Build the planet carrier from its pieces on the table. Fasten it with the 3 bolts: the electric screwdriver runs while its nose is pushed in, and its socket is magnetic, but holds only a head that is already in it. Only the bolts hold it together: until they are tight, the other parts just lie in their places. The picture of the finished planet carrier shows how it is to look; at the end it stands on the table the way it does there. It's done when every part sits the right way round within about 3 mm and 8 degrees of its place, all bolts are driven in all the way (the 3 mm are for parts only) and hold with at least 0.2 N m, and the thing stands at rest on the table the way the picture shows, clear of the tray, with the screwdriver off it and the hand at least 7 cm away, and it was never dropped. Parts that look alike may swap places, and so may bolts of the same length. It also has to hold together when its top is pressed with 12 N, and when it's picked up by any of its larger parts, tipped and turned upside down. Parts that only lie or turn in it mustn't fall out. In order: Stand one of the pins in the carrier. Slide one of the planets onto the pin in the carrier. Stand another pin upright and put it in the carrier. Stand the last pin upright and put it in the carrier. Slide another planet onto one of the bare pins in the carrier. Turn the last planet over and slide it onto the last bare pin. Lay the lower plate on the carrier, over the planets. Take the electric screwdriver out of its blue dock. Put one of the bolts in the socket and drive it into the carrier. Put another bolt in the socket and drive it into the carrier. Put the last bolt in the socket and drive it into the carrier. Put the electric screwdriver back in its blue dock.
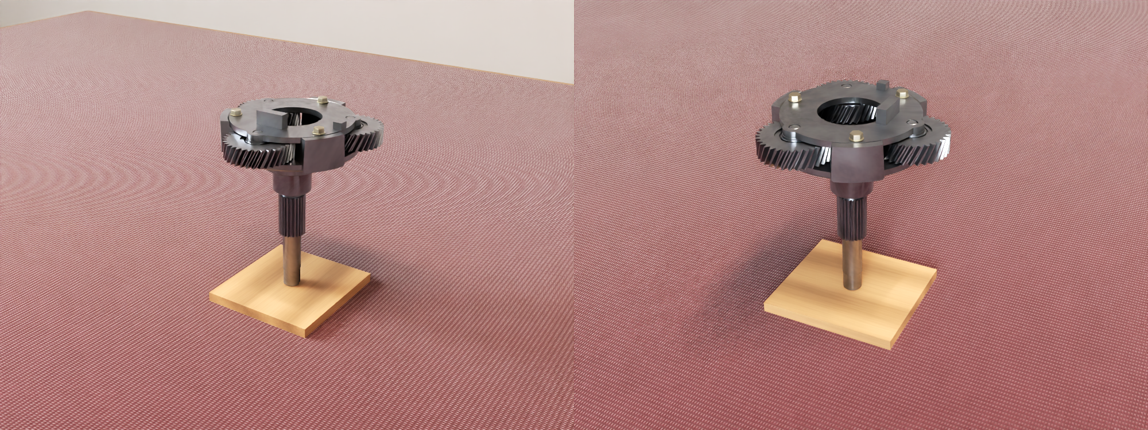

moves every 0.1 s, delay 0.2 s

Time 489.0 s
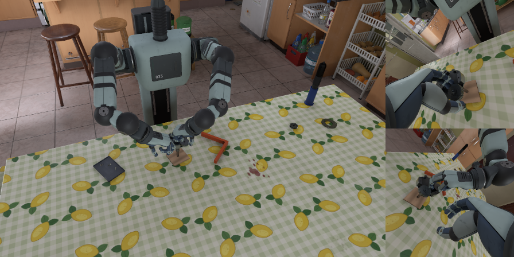C543 R474685414500600500595500532031t512518605i520561606m505561605r492534556e426613459 L493695439505600507590498456044t513490605i519433605m505434604r492465550e528630488

Lt500499500r500500503
Lr500500502
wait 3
Lm500497501
hold
hold
L500499502
L500495503
L499490502m500498501
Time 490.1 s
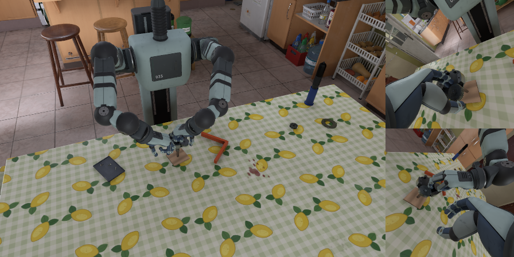C543 R474685414500600500595500532031t512518605i520561606m505561605r492534556e426613459 L493695439505600507590499456045t513489605i519432605m505431605r492466555e528630488

L499485502m500502500
L501482502m500503499
L501482502m500503499
L501486502
L500491501m500501500
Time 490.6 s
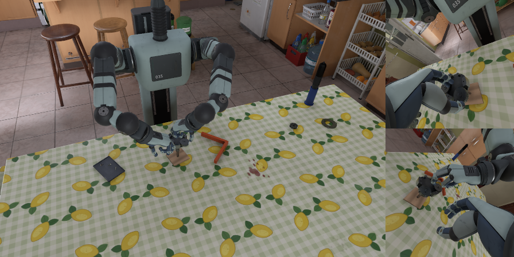C543 R474685414500600500595500532031t512518605i520561606m505561605r492534556e426613459 L493687439505600507590498456045t513489605i519432605m505431605r492466555e529627490

L500495501
hold
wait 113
L501500503
L506500504500499500500
L513501507500497500500
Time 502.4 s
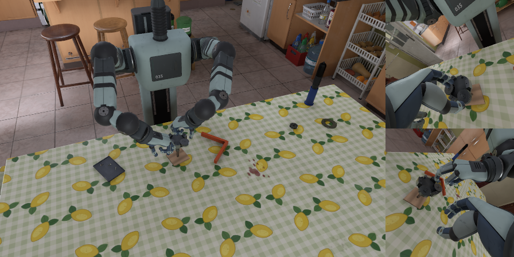C543 R474685414500600500595500532031t512518605i520561606m505561605r492534556e426613459 L493685439505600507590498456044t513489605i519432605m505432605r492466555e529626490

L524503510500495500500
L533504514499493500500t500501500i500499500m500499500
L539504516499491500500
L541504518499490500500
L542505518499490500500
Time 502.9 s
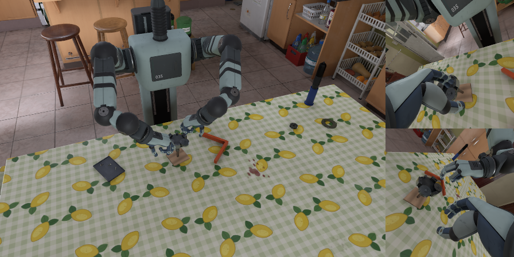C543 R474685414500600500595500532031t512518605i520561606m505561605r492534556e426613459 L506687444505600507594498466045t513489605i519432605m505432605r492466555e537618496

L542505518499490500500t500501500i500499500m500499500
L543505518499490500500
L544506519499491500500t500501500
L544506518499491500500
L543506517499490500500t500501500i500499500m500499500
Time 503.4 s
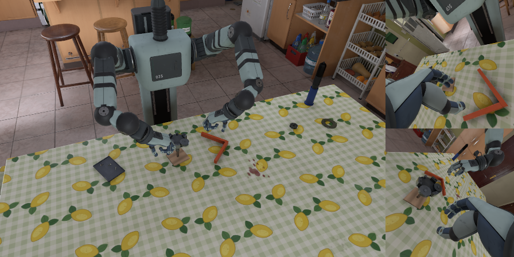C543 R474685414500600500595500532031t512518605i520561606m505561605r492534556e426613459 L529690454503600506599498483047t513490605i519431605m505431605r492466555e547611506

L543506518499490500500
L543505519499490500500t500501500
L543505519499490500500
L542507519499490500500t500501500i500499500m500499500
L542508519499491500500
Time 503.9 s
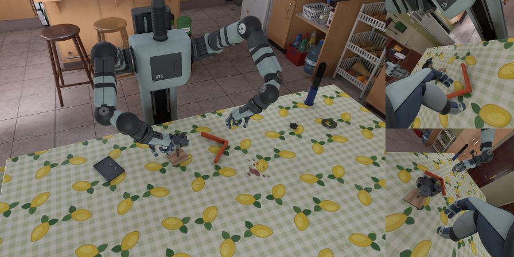C543 R474685414499600500595500532031t512518605i520561606m505561605r492534556e426613459 L552694463501600504600499502049t513491605i520430605m505430605r492466555e557610515

L543507519499491500500t500501500
L543506519500490500500
L542505519500490500500t500501500i500499500m500499500
L542505519499490499500
L542505519499490499500
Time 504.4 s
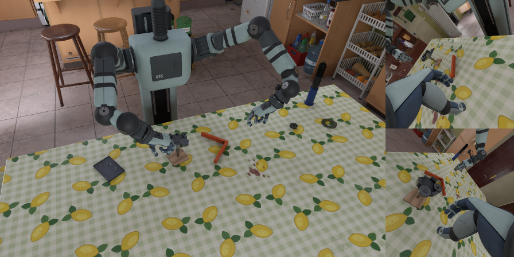C543 R474685414499600500595500532031t512518605i520561606m505561605r492534556e426613459 L575698473500600503598500520051t513492605i520429605m505429605r492466555e568615524

L542504519499490500500
L543505518499490500500
L543505518499490500500
L542505517499490500500
L541505516499490500500
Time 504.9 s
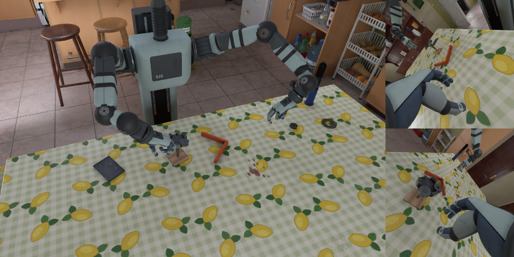C543 R474685414499600500595500532031t512518605i520561606m505561605r492534556e426613459 L599701483499600501592500538052t513492605i520429605m505428605r492466555e579625534

L540506515499491499500
L537508515499492499500
L532510513499492500500
L521513510500494500500
L511516506500497499500
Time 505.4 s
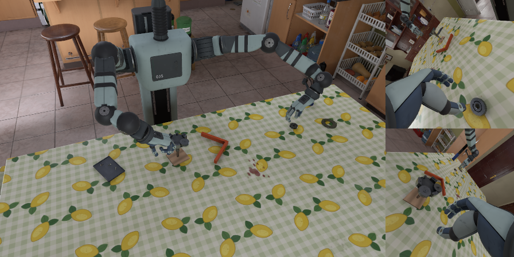C543 R474685414499600500595500532031t512518605i520561606m505561605r492534556e426613459 L620705491499600500585501553052t513492605i520429605m505428605r492466555e586642541

L503514503
L500510501
hold
hold
L497499501
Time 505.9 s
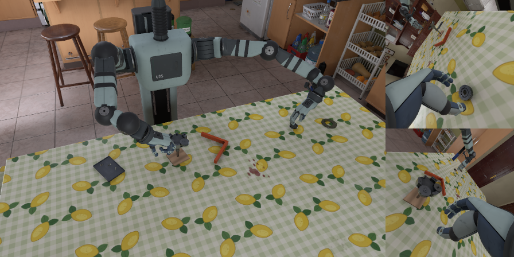C543 R474685414499600500595500532031t512518605i520561606m505561605r492534556e426613459 L624712493500600500583500555052t513492605i520429605m505428605r492466555e586648540

L497499501
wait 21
L498499501
L498501502
L497502502
L497503502
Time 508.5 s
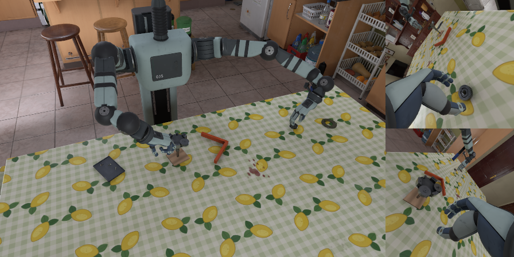C543 R474685414499600500595500532031t512518605i520561606m505561605r492534556e426613459 L624712493500600500583500555052t513492605i520429605m505428605r492466555e586648541

L497503502
L498504503
L498504503
L497504503
L497504502
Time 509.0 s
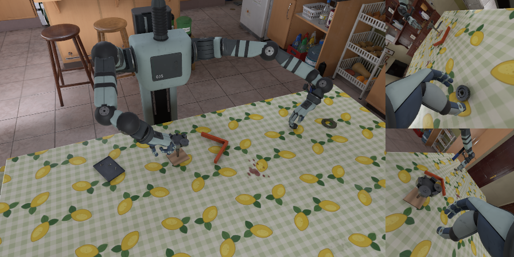C543 R474685414499600500595500532031t512518605i520561606m505561605r492534556e426613459 L623715494500600500583500555052t513492605i520429605m505428605r492466555e587648541

L497504502
L498504502
L498504502
L498504501
L498504501
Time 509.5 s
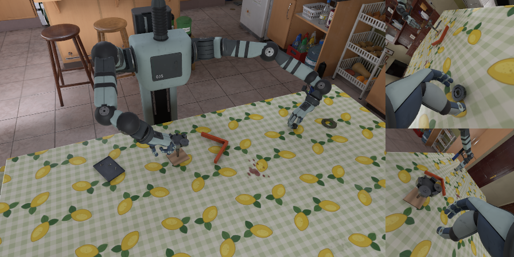C543 R474685414499600500595500532031t512518605i520561606m505561605r492534556e426613459 L623717494500600500583500555052t513492605i520429605m505428605r492466555e587650541

L498502501
L498501501
hold
L499500501
hold
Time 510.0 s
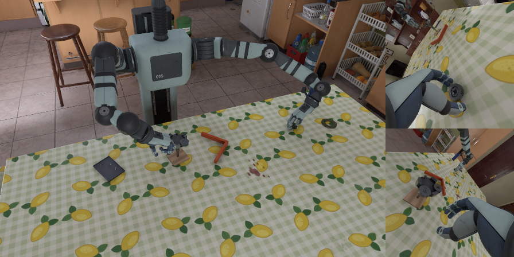C543 R474685414499600500595500532031t512518605i520561606m505561605r492534556e426613459 L623720494500600500583500555052t513492605i520429605m505428605r492466555e587651541

hold
L498499501
hold
L498500501
hold
L498500501
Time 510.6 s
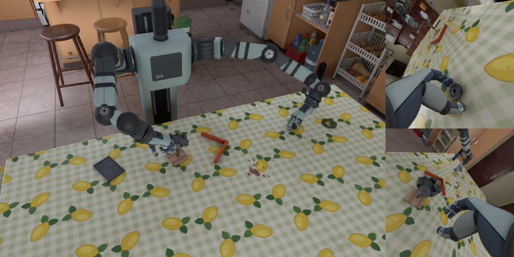C543 R474685414499600500595500532031t512518605i520561606m505561605r492534556e426613459 L623720494500600500583500555052t513492605i520429605m505428605r492466555e587651541

L497500501
L498499501
hold
hold
hold
hold
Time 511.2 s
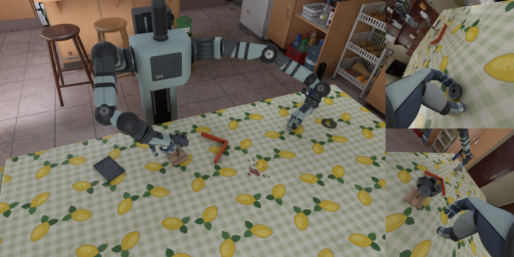C543 R474685414499600500595500532031t512518605i520561606m505561605r492534556e426613459 L623720494500600500583500555052t513493604i520429605m505428605r492466555e587652541

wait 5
Lt500500499
hold
hold
hold
hold
Lt500495501i500503500m500503500
Lt500496501i500501500m500501500
Lt500491500i500504500m500504500r500500499
Lt501484498i500507500m500507499r500500497
Lt501479496i500510499m500510498
Lt501485497i500509499m500509498
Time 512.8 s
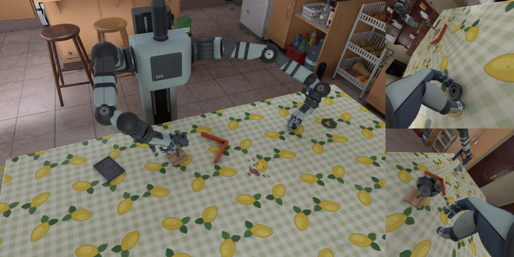C543 R474685414499600500595500532031t512518605i520561606m505561605r492534556e426613459 L623720494500600500583500555039t513484604i520433605m505432605r492466554e587652541

Lt500494499i500507499m500506499r500500498
L498500501t500503501i500502500m500501501r500500498
Lt500504501i499500500m500499501r500500498
L498500501r500499500
Lt500501500i500501500r500500501
Lt500499500i501501500m500501500r500500501
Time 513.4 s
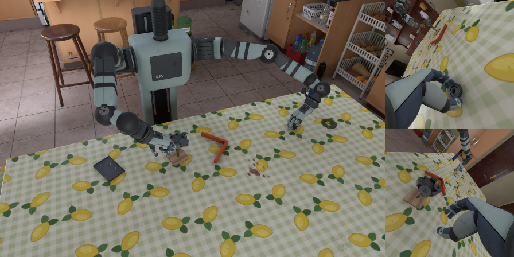C543 R474684414499600500595500532031t512518605i520561606m505561605r492534556e426613459 L623720494500600500583500555036t513482604i520434605m505435605r492466551e587652541

Lt500501500i501500500m500503500r500501504
Lm500505500r500500504
L498499501t500495499i499503499m500503499r500500503
Lt501487497i499507499m500506498r500499499
Lt501479495i499510499m500508498r500500497
hold
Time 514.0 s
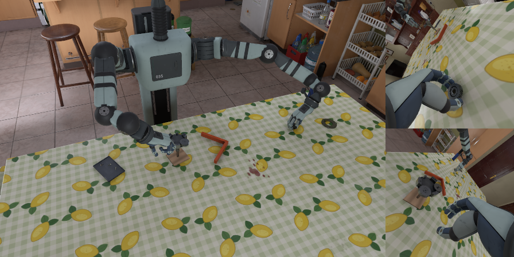C543 R474685414499600500595500532031t512518605i520561606m505561605r492534556e426613459 L623720494500600500583500555034t513482604i520436605m505436605r492466555e587651541

L498499501i499510499m500509498r500500498
Lr500500498
Lt502482495r500500498
Lr500500498
Lr500500498
Lr500500498
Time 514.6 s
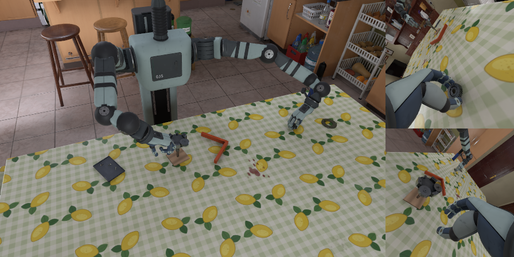C543 R474685414499600500595500532031t512518605i520561606m505561605r492534556e426613459 L623720494500600500583500555032t513480604i520436605m506436605r492466550e587651541

Lr500499498
hold
hold
Lr500499499
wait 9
Lt503482495
hold
hold
hold
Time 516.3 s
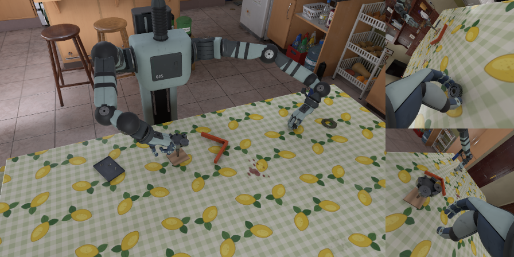C543 R474685414499600500595500532031t512518605i520561606m505561605r492534556e426613459 L623720494500600500583500555032t513480604i520436605m506437605r492464547e587651541

hold
hold
hold
Lt501482495
hold
hold
hold
hold
Li499510498
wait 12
L498497501
L498495501
L497489500
L496484499499499501500
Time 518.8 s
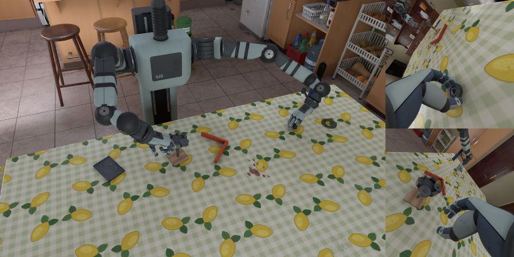C543 R474685414499600500595500532031t512518605i520561606m505561605r492534556e426613459 L623720494500600500583500555031t513480604i521437605m506437605r492464547e587651541

L490478497497499503500
L484475495496500505500
L477473490494500508500
L470473486492499512500
L467473484490499513500
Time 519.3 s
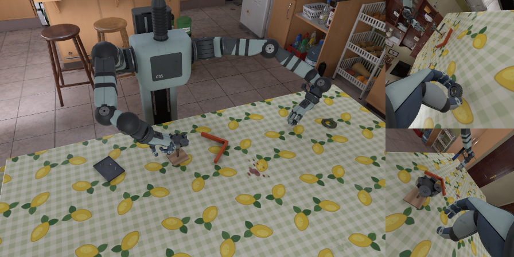C543 R474684414499600500595500532031t512518605i520561606m505561605r492534556e426613459 L618710492494600495583507556031t513480604i521437605m506437605r492464547e587644544

L467474484490499513500
L466474484490499514500
L466474484490499514500
L466475484490499513500
L465477484490499513500
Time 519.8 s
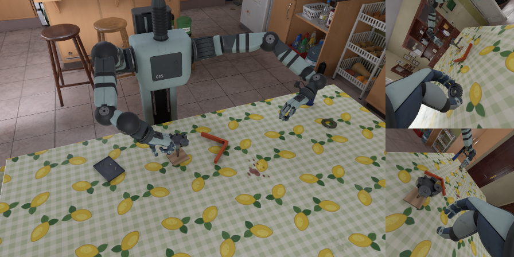C543 R474685414499600500595500532031t512518605i520561606m505561605r492534556e426613459 L601697482471593477576537553031t513480604i521437605m506437605r492464547e587641552

L465477485489499514500
L466476485489499514500
L467476484490499514500
L466476483490499513500
L466475484490499513500
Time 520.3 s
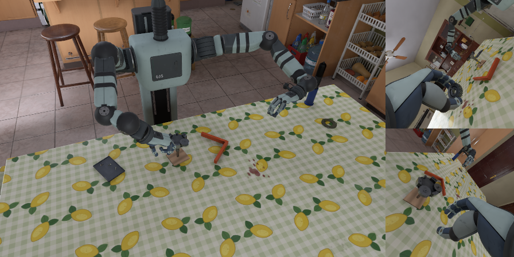C543 R474685414499600500595500532031t512518605i520561606m505561605r492534556e426613459 L583684472450577460563564545031t513480604i521437605m506437605r492464547e588645557

L466473484490499514500
L466475485490499514500
L466477485490499514500
L465477484489499514500
L465477483489498513500
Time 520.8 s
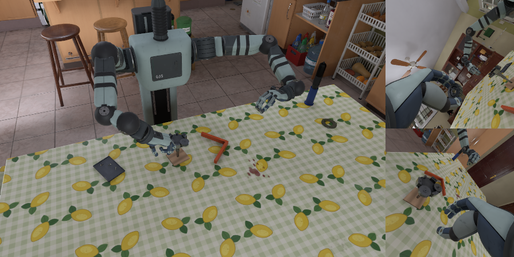C543 R474685414499600500595500532031t512518605i520561606m505561605r492534556e426613459 L565670462435554447544584532031t513480604i521437605m506437605r492464547e588650556

L465477482490498513500
L465477482490499513500
L465477484490499514500
L465477485490499514500
L467479486490499512500
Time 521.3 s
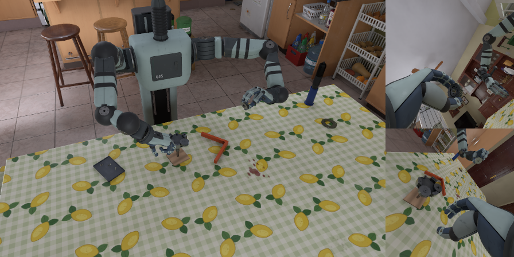C543 R474685414499600500595500532031t512518605i520561606m505561605r492534556e426613459 L548657452426526438520597515031t513480604i521437605m506437605r492464547e587652544

L471481486491499511500
L478485490494499508500
L485490494496500505500t502482495
L492495498498500503500
hold
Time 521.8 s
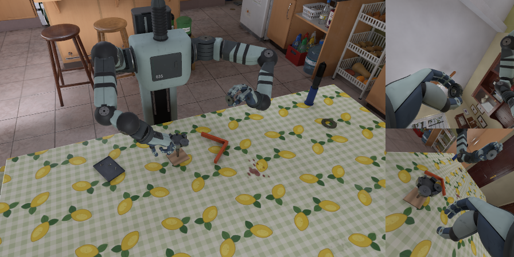C543 R474685414499600500595500532031t512518605i520561606m505561605r492534556e426613459 L533647444425501434501600501031t513480604i521437605m506437605r492464547e584655532

hold
hold
Li498510498
L499499501
hold
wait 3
